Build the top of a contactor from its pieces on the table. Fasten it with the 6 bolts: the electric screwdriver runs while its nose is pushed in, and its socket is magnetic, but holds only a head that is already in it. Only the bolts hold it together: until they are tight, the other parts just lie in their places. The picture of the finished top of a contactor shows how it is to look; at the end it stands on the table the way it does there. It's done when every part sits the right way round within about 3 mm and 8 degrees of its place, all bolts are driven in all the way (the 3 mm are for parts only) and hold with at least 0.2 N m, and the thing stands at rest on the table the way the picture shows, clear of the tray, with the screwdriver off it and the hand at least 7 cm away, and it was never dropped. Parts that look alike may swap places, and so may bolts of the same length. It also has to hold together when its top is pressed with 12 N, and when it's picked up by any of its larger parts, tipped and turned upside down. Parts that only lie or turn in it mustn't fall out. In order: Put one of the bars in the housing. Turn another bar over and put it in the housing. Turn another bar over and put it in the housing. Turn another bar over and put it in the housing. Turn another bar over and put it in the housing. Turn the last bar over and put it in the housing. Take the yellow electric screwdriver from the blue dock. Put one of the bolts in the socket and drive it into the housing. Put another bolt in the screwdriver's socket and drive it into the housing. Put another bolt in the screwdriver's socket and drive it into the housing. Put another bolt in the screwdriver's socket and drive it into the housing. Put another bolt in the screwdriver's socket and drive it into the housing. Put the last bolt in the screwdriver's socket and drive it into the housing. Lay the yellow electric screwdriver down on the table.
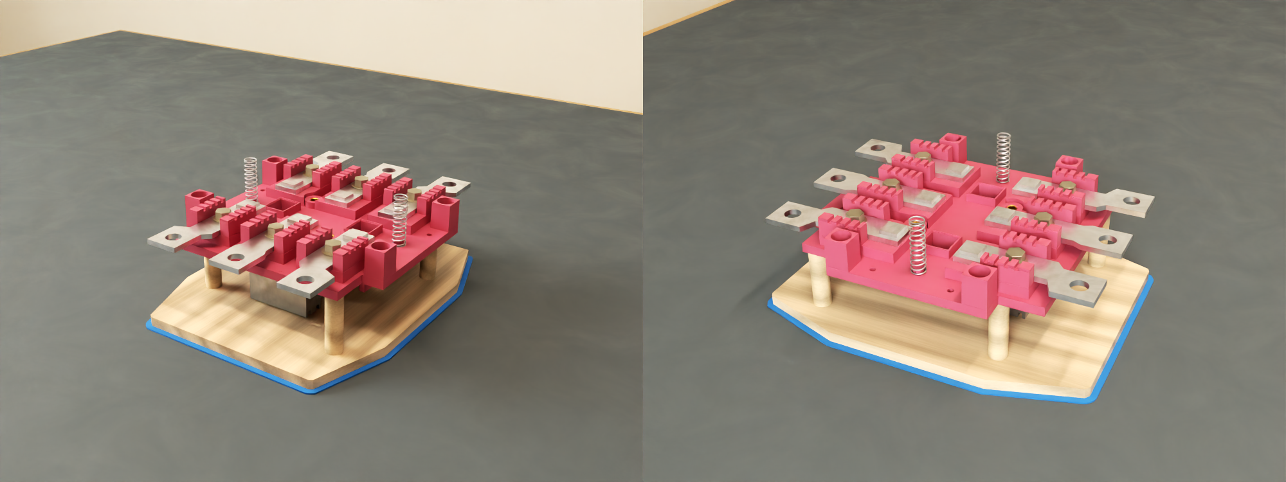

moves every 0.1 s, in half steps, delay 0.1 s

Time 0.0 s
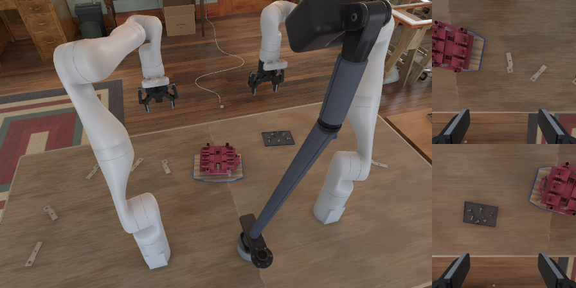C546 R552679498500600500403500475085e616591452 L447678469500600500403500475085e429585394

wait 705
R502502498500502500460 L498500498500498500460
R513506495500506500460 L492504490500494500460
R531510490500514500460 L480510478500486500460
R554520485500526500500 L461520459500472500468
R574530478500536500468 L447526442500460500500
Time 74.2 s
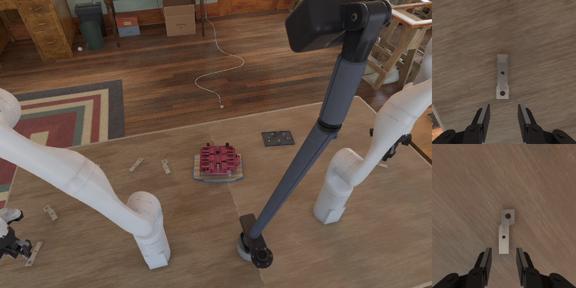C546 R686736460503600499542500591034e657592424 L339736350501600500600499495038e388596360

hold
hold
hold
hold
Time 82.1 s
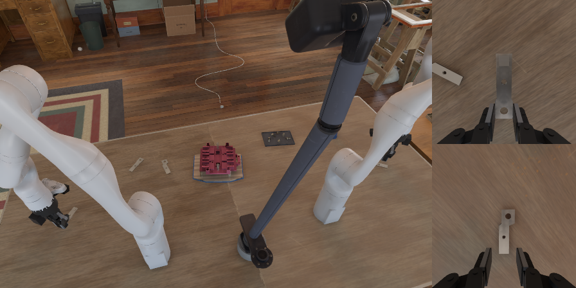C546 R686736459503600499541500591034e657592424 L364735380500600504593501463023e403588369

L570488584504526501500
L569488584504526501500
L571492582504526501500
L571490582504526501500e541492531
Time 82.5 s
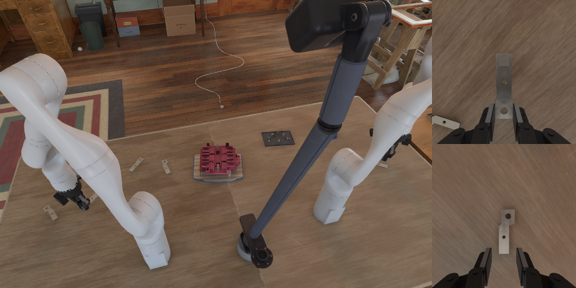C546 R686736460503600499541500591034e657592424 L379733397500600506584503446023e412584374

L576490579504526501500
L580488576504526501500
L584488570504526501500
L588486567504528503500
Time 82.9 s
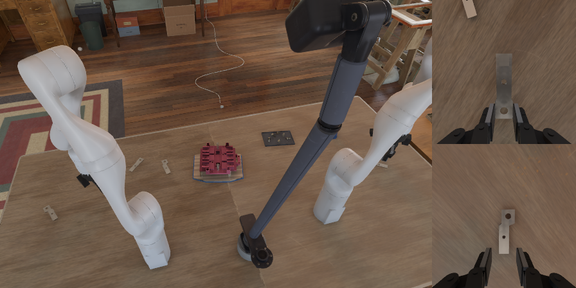C546 R686736460503600499541500591034e657592424 L394731414500600508572505431023e420583380

L589486563504528503500
L594488560504526501500
L595490554504526501500
L598490551504526503500
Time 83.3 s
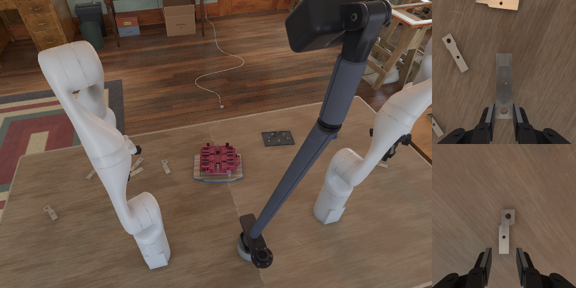C546 R686736460503600499541500591034e657592424 L413728427500599510558508419023e429581383

L596490548504526503500
L598488549505526503500
L601488545504526503500
L601486543504526503500
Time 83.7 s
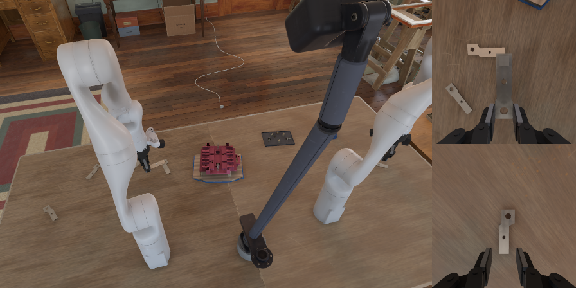C546 R686736460503600499541500591034e657592424 L433726438500599513541511409023e437581385

L601486543504526503500
L601488545504526501500
L601490543504526503500
L601490543504526503500
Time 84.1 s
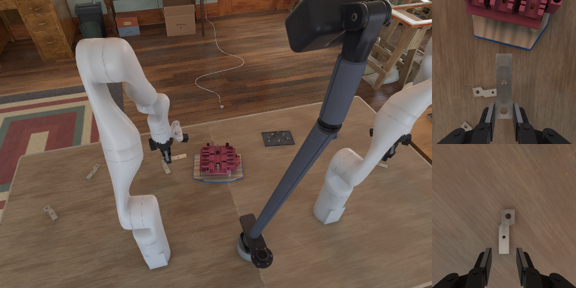C546 R686736460503600499541500591034e657592424 L452724446500599515525514404023e445581389

L601490543503526505500
L588500537504522503500
L570516527504518503500
L541530517502512500500
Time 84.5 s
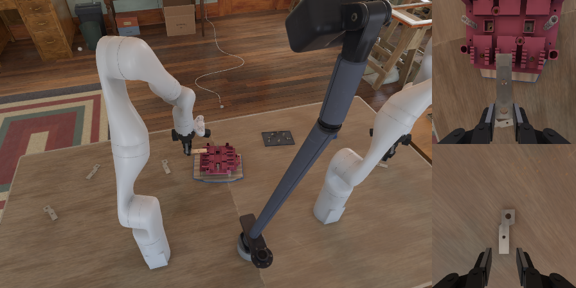C546 R686736460503600499541500591034e657592424 L475722456500599517505517402023e453583396

L517534508
L501524504
L498512500
hold
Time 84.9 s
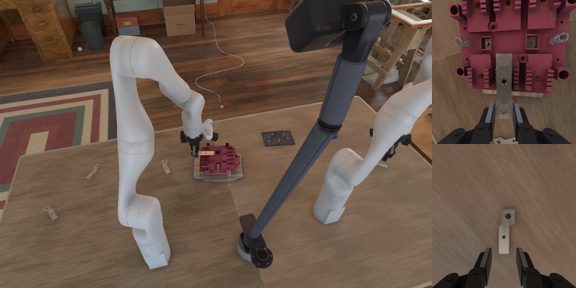C546 R686736460503600499541500591034e657592424 L480728458501598517500517402023e457587402

hold
hold
hold
L500500500
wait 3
L498504500500500502500
L498510500
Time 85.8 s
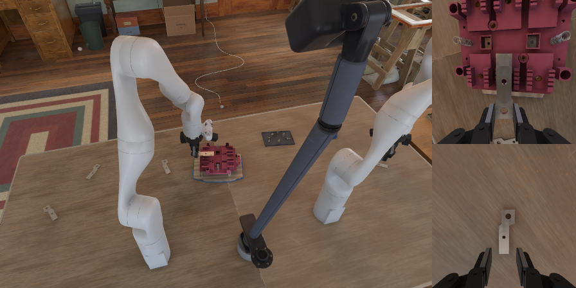C546 R686736460503600499541500591034e657592424 L480728458501598518500518402023e457587402

L498512498
L500510498
L500508500
L500506500
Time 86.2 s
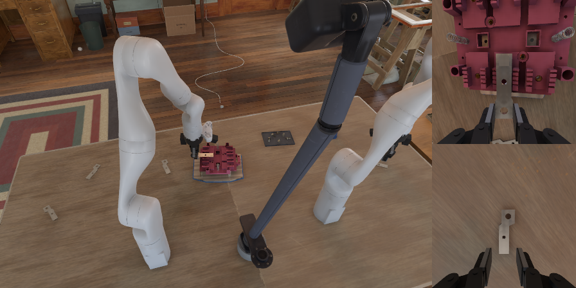C546 R686736460503600499541500591034e657592424 L480731458500598517500517402023e458587404

L500502498
hold
L500500498498500500500
L500502500492498500500
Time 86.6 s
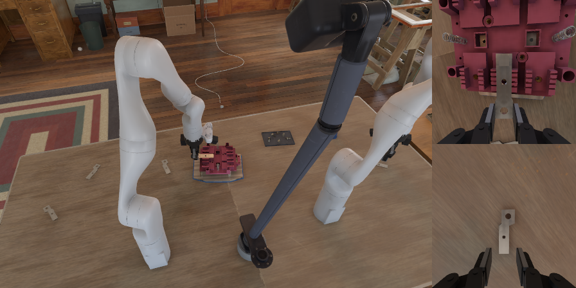C546 R686736460503600499541500591034e657592424 L480731457500598518500518402023e458588404

L500506500484498501500
L500508500480500500500e491518535
L500508502480500500500
L500508502486500499500
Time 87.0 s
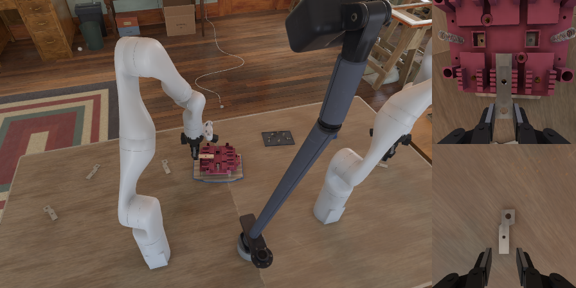C546 R686736460503600499541500591034e657592424 L480732457499600508500508400023e457590409

L500508502490500498500
L500508502
L500506500498500500500
hold
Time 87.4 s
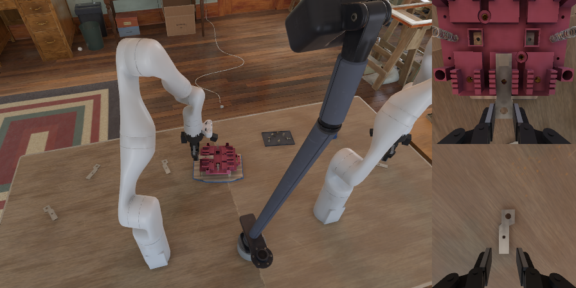C546 R686736460503600499541500591034e657592424 L480734458500600500500500400023e455593414

hold
L500500500
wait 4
L500500500500500500514
L500500500500500500511
hold
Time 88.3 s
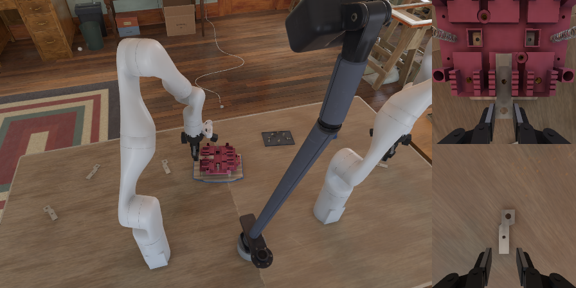C546 R686736460503600499541500591034e657592424 L480734458500600500500500400023e456593414

hold
hold
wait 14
R500504500
R500518500
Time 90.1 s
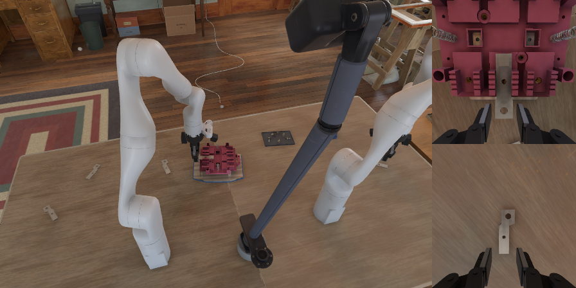C546 R686736460503600499541500591034e657592424 L480734458500600500500500400035e456593414

R500534498
R502546498
R502548500
R500540502
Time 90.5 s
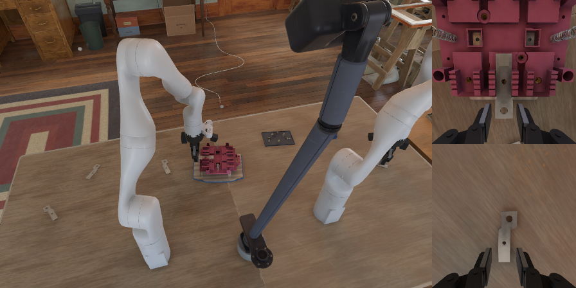C546 R686743459503600498542500591034e661595428 L480734458500600500500500400035e456593414

R500526500
R500514500
R500508498
R500504500
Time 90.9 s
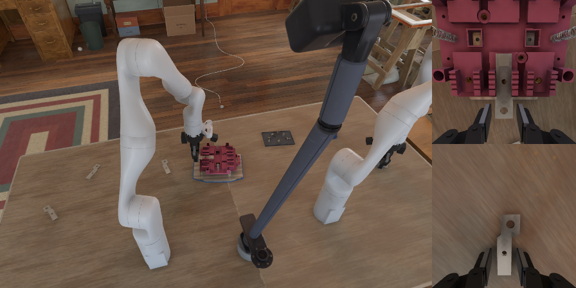C546 R686749459503600499542500591034e664598432 L480734458500600500500500400035e456593414

R500504500
R500502500
hold
R500500500500500500481
hold
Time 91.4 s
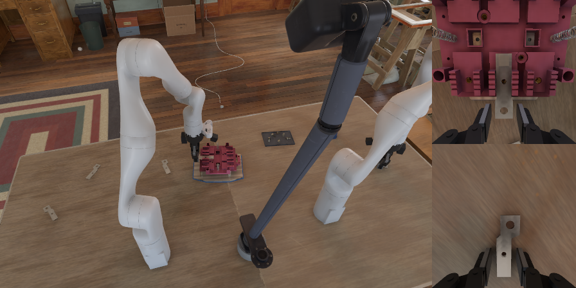C546 R686750459503600499541500591034e665599432 L480734458500600500500500400035e456593414

hold
hold
hold
hold
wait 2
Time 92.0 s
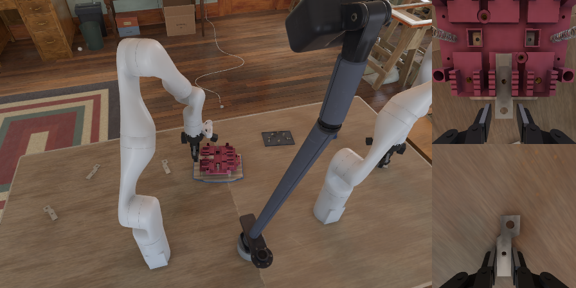C546 R686749459503600498541500591019e665599432 L480734458500600500500500400035e456593414

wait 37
R500494500
R500478502
R491454502500504502500
R475436501499510506500
R449436502495522513500
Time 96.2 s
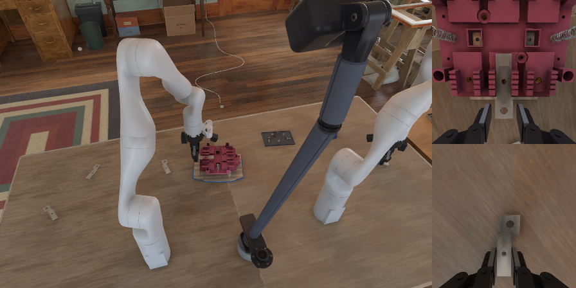C546 R686745459503600498542500591019e662596429 L480734458500600500500500400035e456593414

R422444504494534521500
R402452508491540525500
R396454509488542526500
R396452511487542526500
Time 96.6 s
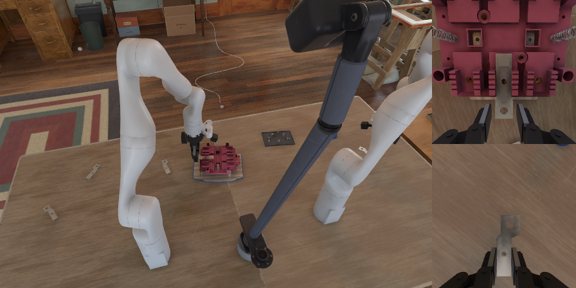C546 R668731460488599495563512577019e653590425 L480734458500600500500500400035e456593414

R396450509484542527500
R394450507480542527500
R394454507479542524500
R394454509479540524500
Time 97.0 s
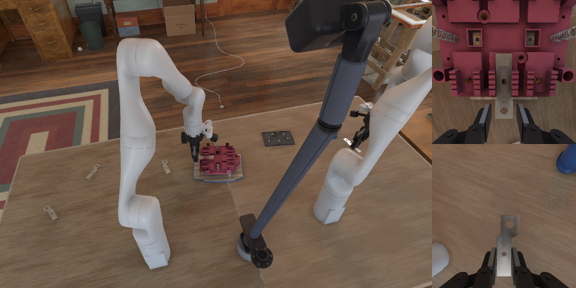C546 R647721462469594490579532552019e647587425 L480734458500600500500500400035e456593414

R394454507477540524500
R397454505475538523500
R395454505473538523500e492500509
R394454507471536523500 L500492500
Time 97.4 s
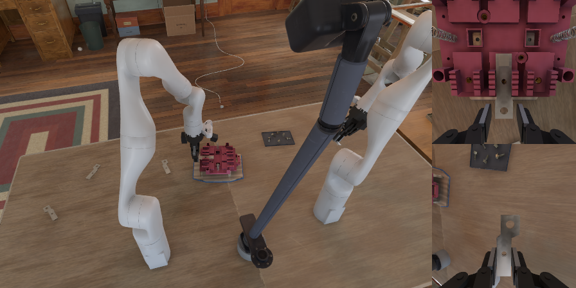C546 R625712463451586486583551522019e641585426 L480734458500600500500500400035e456593414

R394454507469536522500 L502478500500500500503
R397454505467534522500 L504454503503500496500
R399454506467532522500 L505434503504498489500
R398454508465532521500 L507430504505496476500
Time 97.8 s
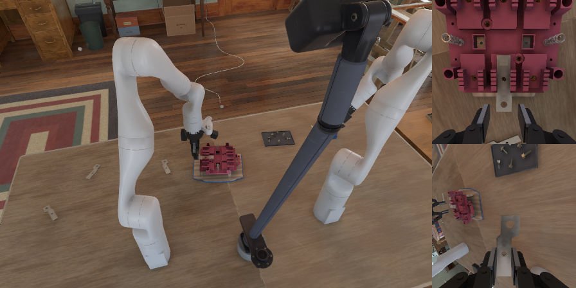C546 R604702464436574482577563489019e639585428 L480728458502600501500501400037e454591411

R398454508463530521500 L511438504505494466500
R399452506461528521500 L511446504506494460500
R401452506461526521500 L511448506509494457500
R403452506459526518500 L509450504509494457500
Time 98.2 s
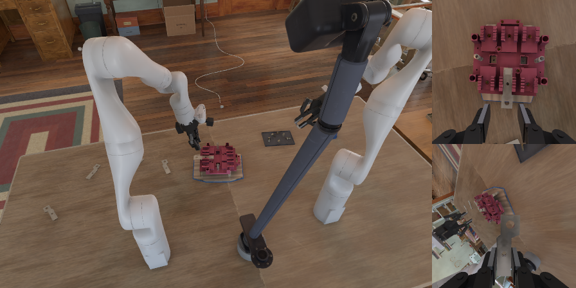C546 R585694465424561479564566461019e636585432 L482716459521598505504505400038e442586401

R402454508458524518500 L511452504507494457500
R401454506457522520500 L514452503507494455500
R397452505455520519500 L516452501508494453500
R397450505456518517500 L518450502506494450500
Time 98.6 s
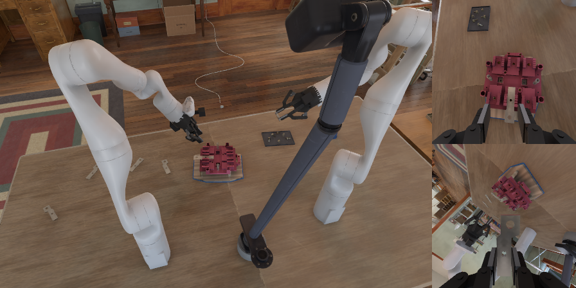C546 R565684466414545477548556432019e633586437 L485706459548587513511509401038e427585393

R398452508456516517500e491514535 L516446503505494446500
R400454510454514517500 L515438507506494442500
R402454510451512519500 L515432507509494437500e366568505
R400454508453510519500 L519424508508496432500
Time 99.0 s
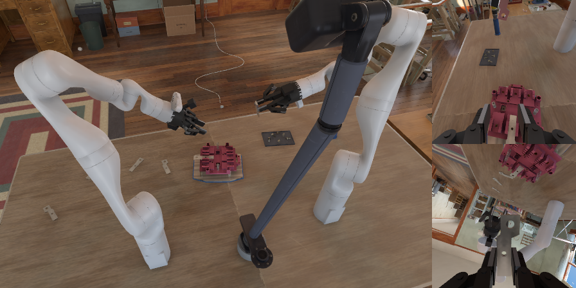C546 R541673468406524474532532411019e630589444 L489692460578559520519508402038e407591390

R401456506454510517500 L521420508507496426500
R403460503458506514500 L523420509507496428500
R414468501465504511500 L523428509507496436500
R431478498476504509500 L527450508505500456500
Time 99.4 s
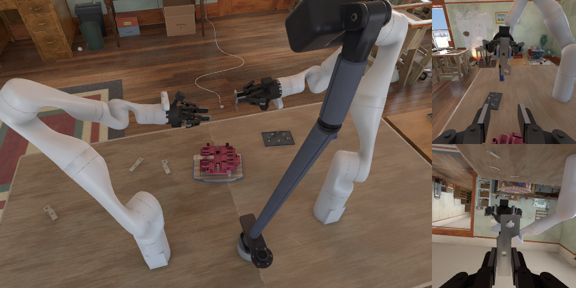C546 R521664469404506474526506404019e624593454 L493676462596516525525503403038e379612394

R450490494 L527478508503500476500
R471500494 L524494505
hold
R496500499
